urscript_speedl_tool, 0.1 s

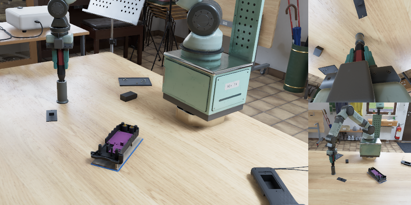R -332 489 1415, 0 100 0, -100 0 -9, 30. Camera 1405, 2 40 91, 100 -6 0

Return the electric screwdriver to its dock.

speedl(in_tool([-0.002, 0.006, 0.022, 0.00, 0.00, 0.00]), a=5)
rq_move(254)
